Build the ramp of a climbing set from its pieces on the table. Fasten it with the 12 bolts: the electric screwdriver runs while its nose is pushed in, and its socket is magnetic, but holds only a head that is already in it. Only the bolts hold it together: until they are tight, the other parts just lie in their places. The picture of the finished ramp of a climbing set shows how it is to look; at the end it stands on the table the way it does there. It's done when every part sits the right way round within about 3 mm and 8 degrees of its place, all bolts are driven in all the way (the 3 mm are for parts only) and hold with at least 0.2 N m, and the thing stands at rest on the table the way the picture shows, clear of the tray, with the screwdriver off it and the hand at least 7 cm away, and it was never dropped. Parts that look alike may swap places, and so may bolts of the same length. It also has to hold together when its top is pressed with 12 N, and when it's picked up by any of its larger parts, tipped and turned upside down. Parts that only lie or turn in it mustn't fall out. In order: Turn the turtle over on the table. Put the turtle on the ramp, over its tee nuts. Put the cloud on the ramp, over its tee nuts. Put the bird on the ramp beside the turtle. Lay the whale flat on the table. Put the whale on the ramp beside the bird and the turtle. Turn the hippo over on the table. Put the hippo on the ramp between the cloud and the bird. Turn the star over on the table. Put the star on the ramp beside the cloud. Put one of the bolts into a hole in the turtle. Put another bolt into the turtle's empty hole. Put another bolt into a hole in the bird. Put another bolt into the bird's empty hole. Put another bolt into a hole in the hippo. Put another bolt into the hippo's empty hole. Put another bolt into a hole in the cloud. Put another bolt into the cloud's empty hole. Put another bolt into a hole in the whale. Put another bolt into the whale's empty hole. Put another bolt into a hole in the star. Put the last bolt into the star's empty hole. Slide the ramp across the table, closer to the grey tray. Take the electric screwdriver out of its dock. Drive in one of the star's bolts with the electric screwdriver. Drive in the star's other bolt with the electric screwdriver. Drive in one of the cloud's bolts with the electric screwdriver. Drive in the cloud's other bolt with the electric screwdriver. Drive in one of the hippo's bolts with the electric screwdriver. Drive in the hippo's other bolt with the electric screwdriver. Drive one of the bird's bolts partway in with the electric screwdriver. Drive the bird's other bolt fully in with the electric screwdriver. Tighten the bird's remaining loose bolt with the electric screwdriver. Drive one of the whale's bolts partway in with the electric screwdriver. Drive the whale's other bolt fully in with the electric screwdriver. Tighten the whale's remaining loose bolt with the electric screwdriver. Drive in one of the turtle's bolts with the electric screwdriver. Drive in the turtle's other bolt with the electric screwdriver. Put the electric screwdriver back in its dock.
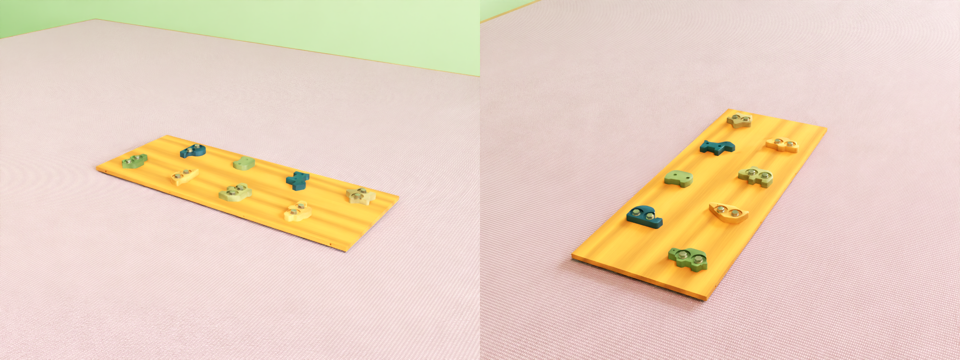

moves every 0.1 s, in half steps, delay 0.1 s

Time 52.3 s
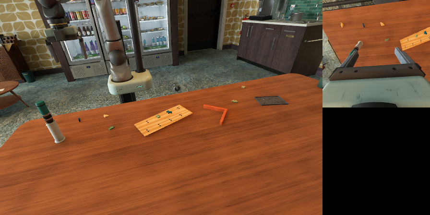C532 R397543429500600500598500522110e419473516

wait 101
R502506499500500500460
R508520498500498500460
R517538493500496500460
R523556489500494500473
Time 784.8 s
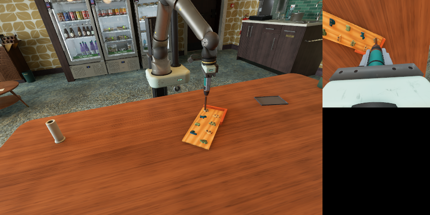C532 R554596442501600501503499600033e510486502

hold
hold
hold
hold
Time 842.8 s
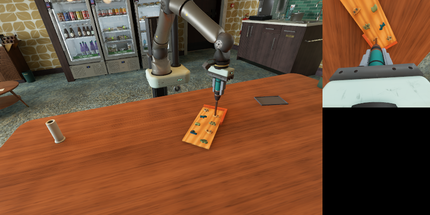C532 R564595427501600502447499585033e513496489

R486502476521500488500
R482504469525500483500
R481504467527500482500
R483506466529500483500
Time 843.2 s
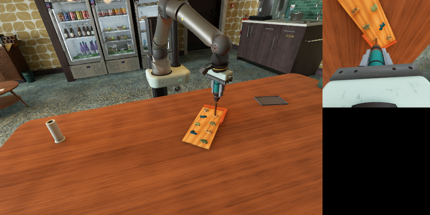C532 R561595422509598516447492584033e508502482

R484506465528500484500
R485506470523500484500
R486502476518502487500
R491490484509506495500
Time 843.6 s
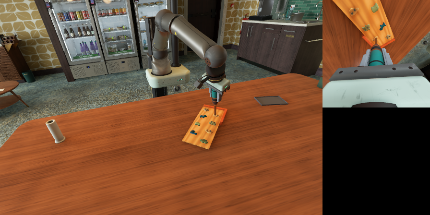C532 R557596415520591536445480581033e504516470

R495480491501518506500
R495482491500544523500
R494492490500568535500
R496494489499580538500
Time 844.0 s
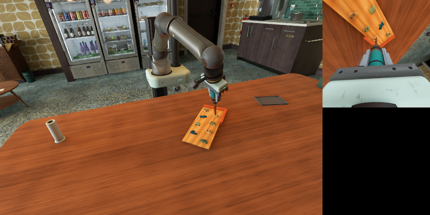C532 R555594412522591536461474589033e504517470

R496494489498584536500
R496494489496586533500
R496492489494586529500
R497492490492588526500
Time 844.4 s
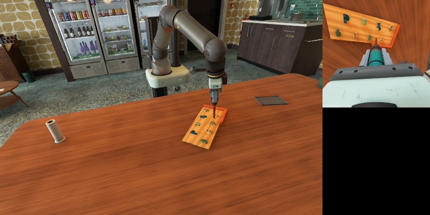C532 R554593409515596522528475592033e510510476

R497494490491588524500
R496492489489588520500
R496492489487586517500
R495494491489574513500
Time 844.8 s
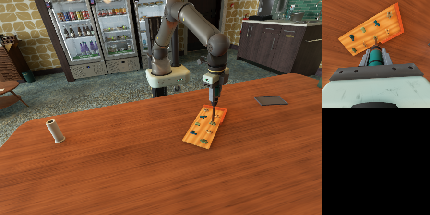C532 R554592407507600507583490554033e518504482

R498494492491554508500
R498498497495528503500
hold
R500498500
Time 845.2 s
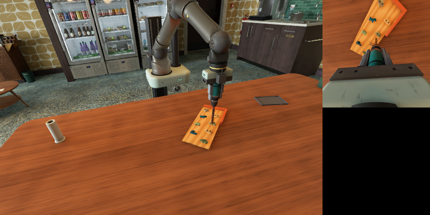C532 R553591405501600498599499517033e522502486

hold
hold
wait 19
R503498505
R512500514498504501500
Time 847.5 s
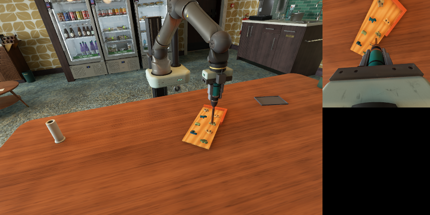C532 R553591405501600498599499517033e522502486

R518502519
R518506519501504502500
R511506512
R506508506500502500500
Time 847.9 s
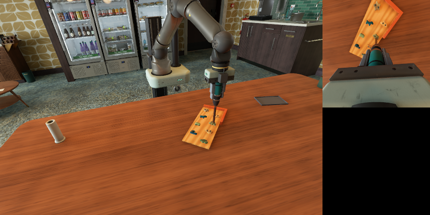C532 R556592409500600498599500514033e524501488

R504506502499500498500
R503502501500496500500
R504502500500492500500
R505502501500492500500
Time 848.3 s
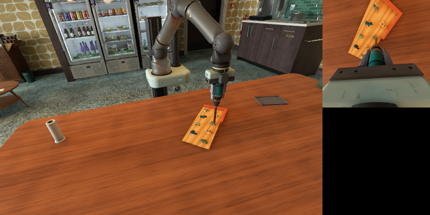C532 R557593409501600498599500515033e525501488

R505502501500488500500
R504500500500474500500
R503500501502458499500
R503500501502436499500
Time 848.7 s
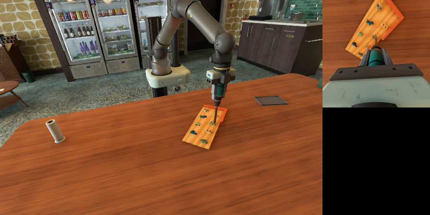C532 R558593410500600497596501527033e524501488

R501500502502422499500
R500500500502416499500
R500500500502416499500
R500500500502416499500
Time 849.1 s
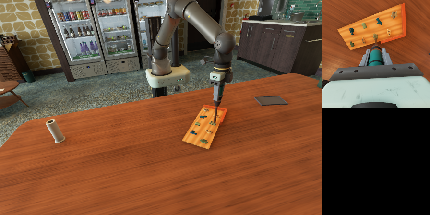C532 R558593410501600498568501574033e521502486

R500500500502414499500
R500498500501414497500
R501496502501416497500
R501498502501418497500
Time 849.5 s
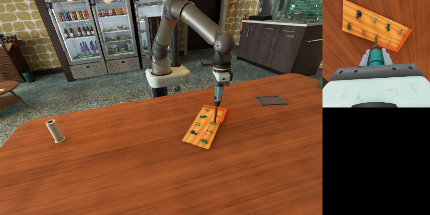C532 R558593410502600500501500600033e516503483

R500498500501428497500
R500498500501450497500
R500498500501474497500
R500498500499490498500
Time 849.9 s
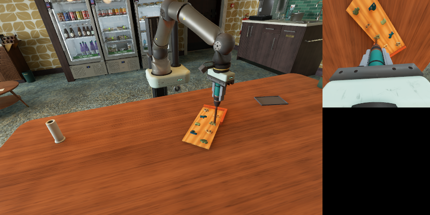C532 R558593410502600501456499590033e512504481

hold
R500500500
R500502500
hold
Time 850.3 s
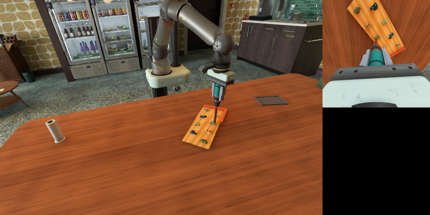C532 R558593410502600501454500589033e511503481

hold
hold
hold
hold
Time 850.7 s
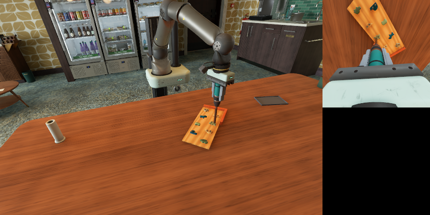C532 R558593410502600501454500589033e511503481

hold
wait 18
R500504500
R499506498
R499508498
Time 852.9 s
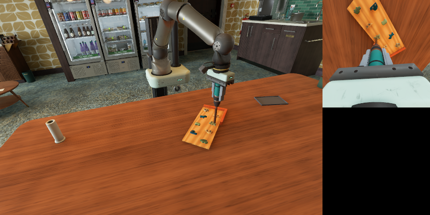C532 R558593410502600501454500589033e511503481

R500510500
R500510500
hold
hold
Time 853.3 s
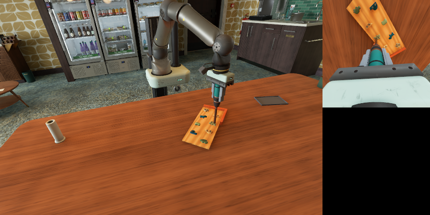C532 R558594410502600501454500589033e511504481

hold
R502508499502502499500
hold
R500508500
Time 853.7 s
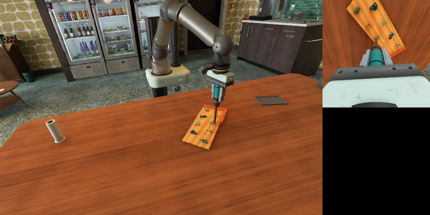C532 R558594409502600502455499589033e511504481

hold
R500508500
hold
R500510500
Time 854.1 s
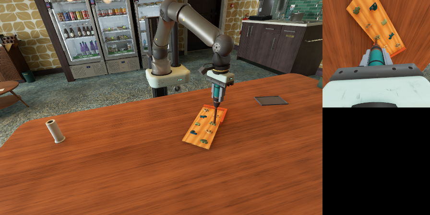C532 R558594409502600502455500589033e511504481

hold
R500512500
R500514500
R501514502
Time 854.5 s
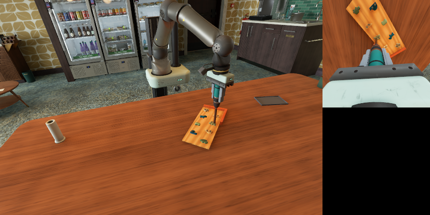C532 R558595409502600502455500589033e511504480

R501516502
R501518502
R500520500
R500522500
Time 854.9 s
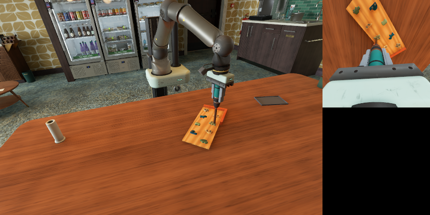C532 R558595410502600501455500589033e511504480

R502524499
hold
hold
hold
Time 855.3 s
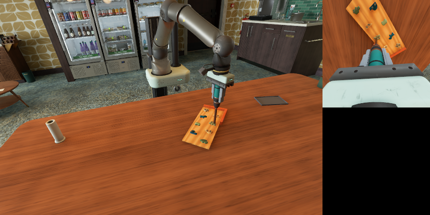C532 R558595409502600502455499589033e512505480

hold
hold
hold
hold
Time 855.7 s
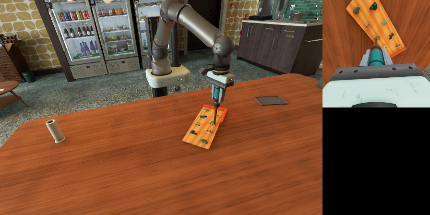C532 R558595409502600502455499589033e512505480

hold
hold
hold
hold
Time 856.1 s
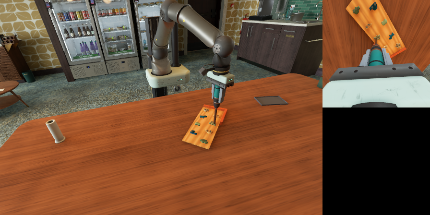C532 R558595409502600502455499589033e512505480

hold
hold
hold
hold
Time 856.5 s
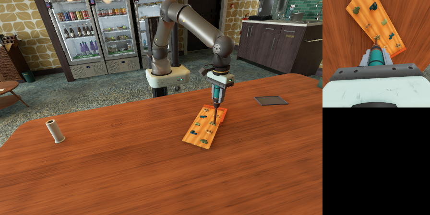C532 R558596409502600502455499589033e512505480

hold
hold
hold
hold
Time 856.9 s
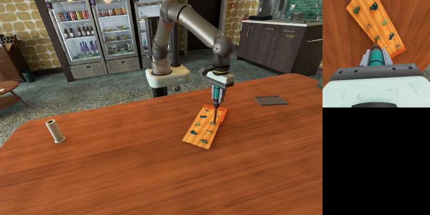C532 R558596409502600502454499589033e512505480

hold
hold
hold
hold
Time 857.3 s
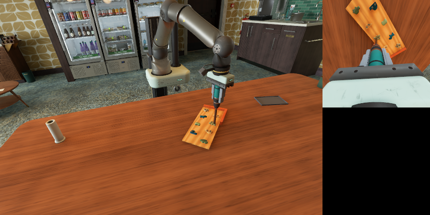C532 R558596409502600502455499589033e512505480

hold
hold
hold
hold
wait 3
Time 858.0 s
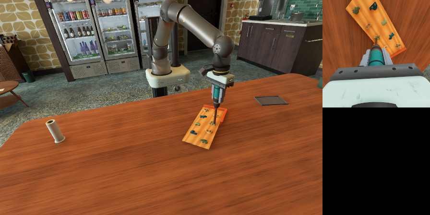C532 R558596409502600502455499589033e512505480

hold
hold
hold
hold
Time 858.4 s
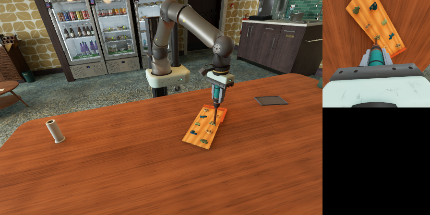C532 R558596409502600502455499589033e512505480

hold
hold
hold
hold
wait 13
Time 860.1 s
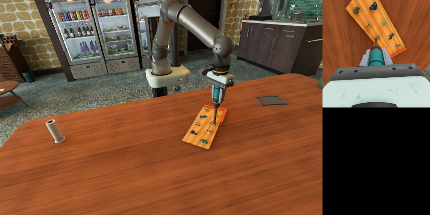C532 R558596409502600502455499589033e512505480

hold
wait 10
R500514500
R502510499
R502504499
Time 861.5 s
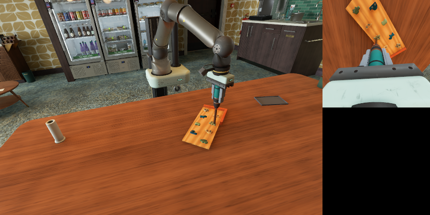C532 R558596409502600502455499589033e512505480

R504498502497500499500
R508498509492500502500
R512500516484500509500
R518504527478500513500
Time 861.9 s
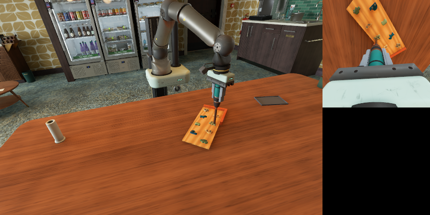C532 R558595410500600499455501589033e512503482

R518506531473500513500
R519508533471500514500
R521512532474500515500
R520512530476500514500
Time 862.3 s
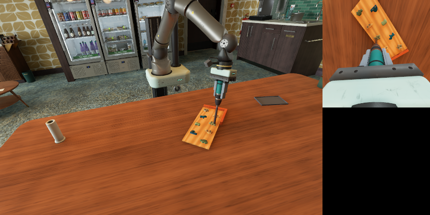C532 R562596417489597479454514588033e520496493

R518510527478500510500
R513496518487500505500
R507482508498504497500
R494480494503528485500
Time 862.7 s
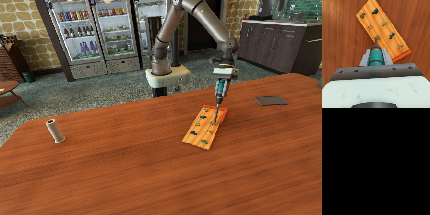C532 R566597422479591463453524585033e528493501

R485484483502554476500
R480492474503572468500
R477492469503584466500
R475490466504588467500
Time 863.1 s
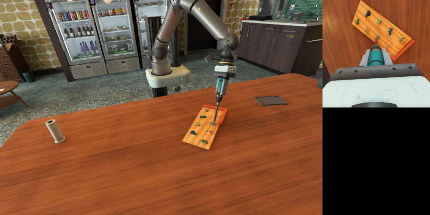C532 R563594419484594471491527596033e526493499

R477490469504588470500
R476492470506588474500
R477492472508590474500
R476494470510590478500
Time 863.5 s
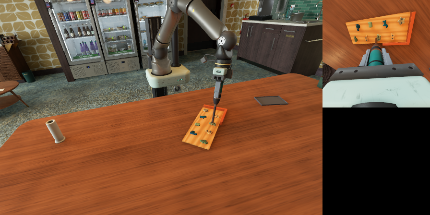C532 R558592412491598484559518579033e524496494

R478494471511588480500
R481496476512574484500
R485496483508554491500
R495498491505528497500
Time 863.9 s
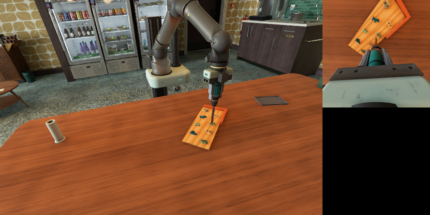C532 R553591406500600496596502527033e522501487

R499498498502508499500
hold
hold
hold
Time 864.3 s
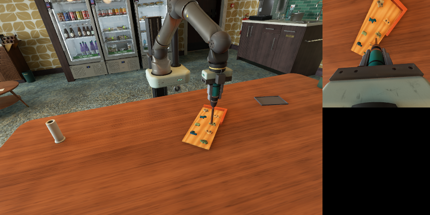C532 R552591405501600498599499515033e522502486

hold
R500498500
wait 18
R501498506500502500500
R505500520
R504502528500504500500
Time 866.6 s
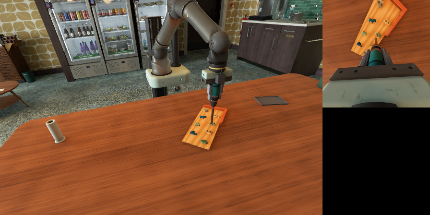C532 R553591406501600498599499514033e522502486

R504504523
R504508514500502500500
R502506508
R501502502500498500500
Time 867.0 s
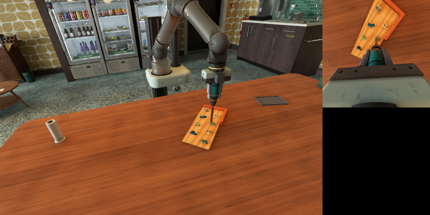C532 R554593411501600498599499513033e522499489

R504500500500494500500
R507500500500492500500
R505500501500492500500
R503500501500484500500
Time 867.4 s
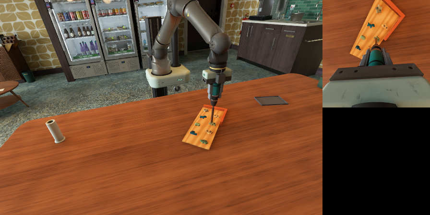C532 R554593411501600498599500516033e523500489

R503500501500468500500
R503498501502450499500
R502498499502432499500
R500498500502422499500
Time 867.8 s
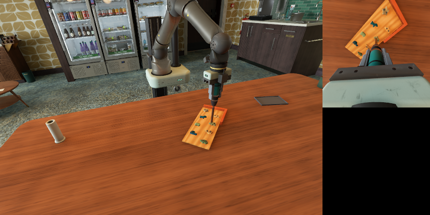C532 R555593411500600498589500545033e521500488

R501500502502418499500
R501500502499416498500
R501500502499416498500
R501498502501416497500
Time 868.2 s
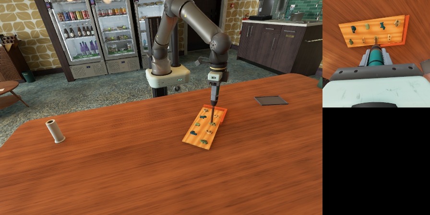C532 R555593411501600499545500589033e517500486

R502500499502416499500
R500500500501418497500
R501500502501420497500
R501498502501432497500
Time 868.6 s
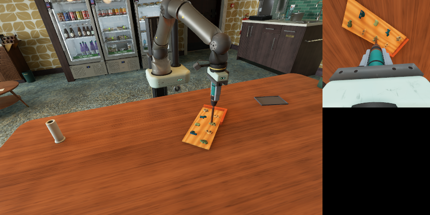C532 R555593411502600501483500599033e512501484

R501498502501454497500
R500500500501476497500
R497500499
hold
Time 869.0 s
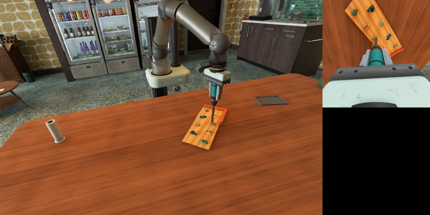C532 R555593411502600501455500589033e509502482

R497502499
hold
R500504500
hold
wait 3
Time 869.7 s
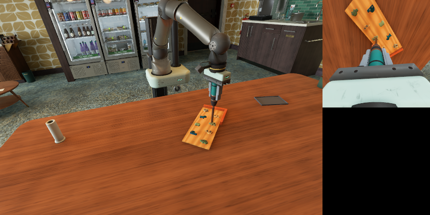C532 R555593411503600502454500589033e509502482

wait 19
R499500498
R499496498
R500494500500512500500
R502492499500532500500
R502494499499554503500
